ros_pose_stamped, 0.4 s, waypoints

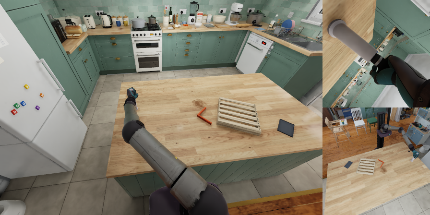R 874 230 158, 75 -65 -10, 64 76 -14, 0, tips 35 62 104, 20 37 71, 5 36 69, -9 33 64, -23 32 62. Base. Camera 25 146 806, 70 -9 -71, -13 -99 0
pose: {position: {x: 0.8735, y: 0.2296, z: 0.1584}, orientation: {x: 0.209, y: 0.711, z: -0.276, w: 0.611}}
gripper: {position: 0.0000}
thumb: {thumb_x: 0.0348, thumb_y: 0.0620, thumb_z: 0.1045}
index: {index_x: 0.0200, index_y: 0.0374, index_z: 0.0715}
middle: {middle_x: 0.0052, middle_y: 0.0364, middle_z: 0.0694}
ring: {ring_x: -0.0093, ring_y: 0.0326, ring_z: 0.0644}
little: {little_x: -0.0226, little_y: 0.0319, little_z: 0.0619}
base: {forward: 0.0000, left: 0.0000, turn_left: 0.000}

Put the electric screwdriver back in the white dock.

pose: {position: {x: 0.8740, y: 0.2283, z: 0.1578}, orientation: {x: 0.204, y: 0.714, z: -0.272, w: 0.613}}
gripper: {position: 0.0886}
thumb: {thumb_x: 0.0173, thumb_y: -0.0072, thumb_z: 0.1245}
index: {index_x: 0.0210, index_y: 0.1000, index_z: 0.1259}
middle: {middle_x: 0.0040, middle_y: 0.1019, middle_z: 0.1261}
ring: {ring_x: -0.0144, ring_y: 0.1036, ring_z: 0.1224}
little: {little_x: -0.0291, little_y: 0.0956, little_z: 0.1064}
